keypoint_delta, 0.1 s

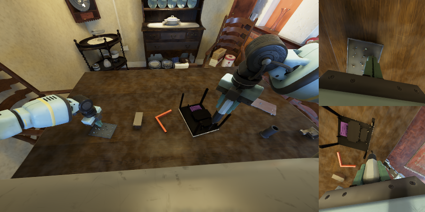R 256 325 266, 0 100 -1, 70 0 -71, 33. L -386 606 353, 0 100 0, 20 0 98, 2. Base. Camera 629, 0 77 64, 100 0 0

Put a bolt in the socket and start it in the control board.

R500499500507499492493499507 L500485501499500496501500504 B500500500
